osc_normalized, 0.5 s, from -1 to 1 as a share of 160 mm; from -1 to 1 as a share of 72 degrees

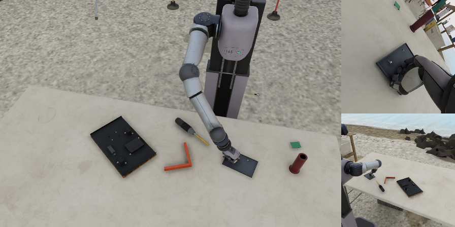R 510 56 2, -2 -10 -99, 17 98 -10, 3, tips 15 28 91, 15 50 92, 5 37 62, -9 34 55. Base. Camera 1225 -71 1125, -64 -14 -76, -21 98 -1

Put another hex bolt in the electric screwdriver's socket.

[-0.002, 0.006, -0.009, 0.000, 0.000, 0.000, 0.99, 0.009, 0.047, -0.015, 0.010, -0.045, -0.020, 0.001, -0.001, -0.014, 0.000, 0.000, -0.019, 0.000, 0.000, 0.000]
